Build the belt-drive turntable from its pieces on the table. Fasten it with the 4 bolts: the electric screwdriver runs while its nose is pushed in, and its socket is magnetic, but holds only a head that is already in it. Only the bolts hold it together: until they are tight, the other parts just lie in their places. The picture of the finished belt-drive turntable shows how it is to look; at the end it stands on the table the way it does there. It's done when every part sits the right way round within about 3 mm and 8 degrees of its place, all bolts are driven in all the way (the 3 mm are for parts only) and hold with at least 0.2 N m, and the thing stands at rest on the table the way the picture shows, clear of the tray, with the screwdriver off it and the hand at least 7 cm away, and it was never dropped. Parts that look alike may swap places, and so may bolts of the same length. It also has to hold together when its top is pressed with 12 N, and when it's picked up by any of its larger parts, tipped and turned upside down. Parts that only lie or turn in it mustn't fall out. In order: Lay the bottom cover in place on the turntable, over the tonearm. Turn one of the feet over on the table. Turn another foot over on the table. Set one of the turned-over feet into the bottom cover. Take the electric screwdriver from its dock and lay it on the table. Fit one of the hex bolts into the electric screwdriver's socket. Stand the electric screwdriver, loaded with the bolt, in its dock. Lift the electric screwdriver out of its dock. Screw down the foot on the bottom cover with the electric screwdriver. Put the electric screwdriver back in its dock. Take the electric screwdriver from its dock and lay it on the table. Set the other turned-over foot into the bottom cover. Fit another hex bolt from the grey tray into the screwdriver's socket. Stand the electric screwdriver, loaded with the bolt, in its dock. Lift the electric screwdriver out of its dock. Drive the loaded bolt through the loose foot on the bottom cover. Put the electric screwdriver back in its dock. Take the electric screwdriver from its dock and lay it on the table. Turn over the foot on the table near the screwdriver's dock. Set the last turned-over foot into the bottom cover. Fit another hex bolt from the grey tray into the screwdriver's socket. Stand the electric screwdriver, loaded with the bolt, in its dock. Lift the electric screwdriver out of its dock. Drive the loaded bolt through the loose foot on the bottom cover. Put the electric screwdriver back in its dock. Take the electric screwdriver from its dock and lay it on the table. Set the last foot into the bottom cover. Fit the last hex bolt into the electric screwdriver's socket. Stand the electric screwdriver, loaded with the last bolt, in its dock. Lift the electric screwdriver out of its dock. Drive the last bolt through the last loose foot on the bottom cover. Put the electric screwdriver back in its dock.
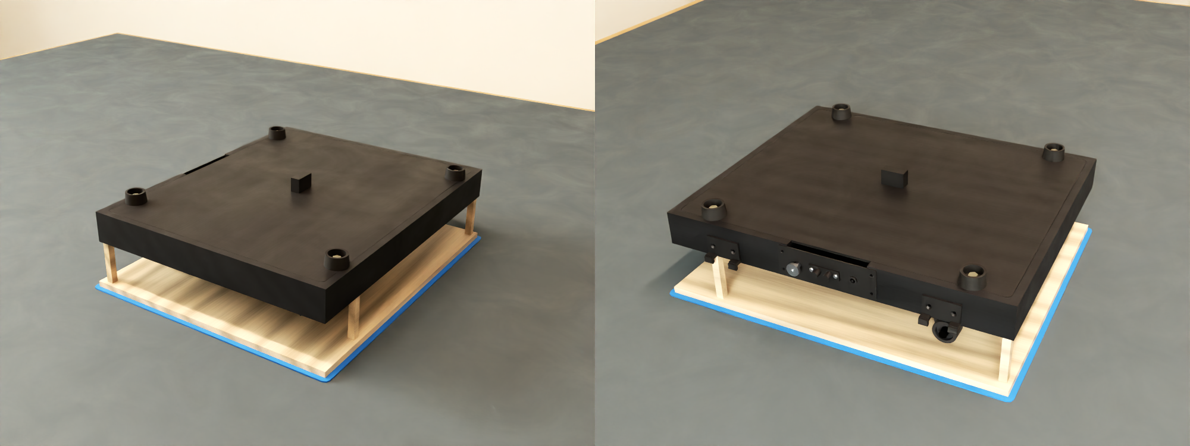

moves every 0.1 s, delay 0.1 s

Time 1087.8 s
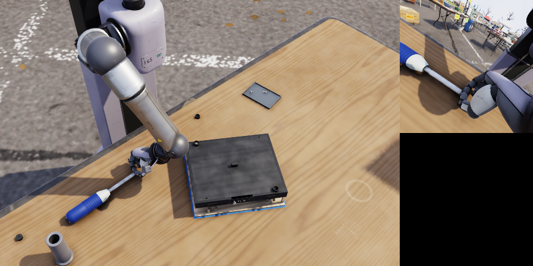C550 R457752423473593474432501574000t516533590i516544592m505537556r492535550e449653437

R499499502
hold
R499500502
hold
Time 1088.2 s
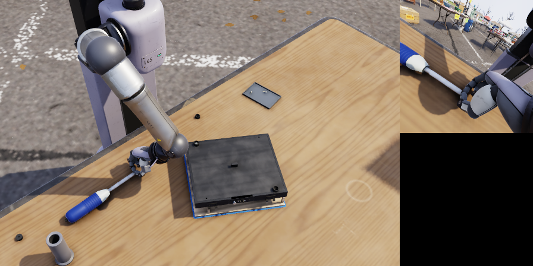C550 R457752424473593474432501574000t515533590i516544592m505537556r492535550e449653437

hold
hold
hold
hold
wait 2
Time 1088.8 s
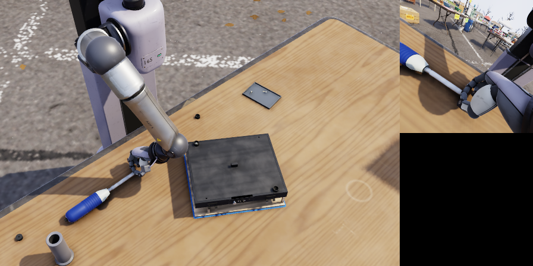C550 R457752424473593474432501574000t515533590i516544592m505537556r492535550e449653437

hold
hold
hold
R500499501
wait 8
Rt500503499
hold
Rt500503498
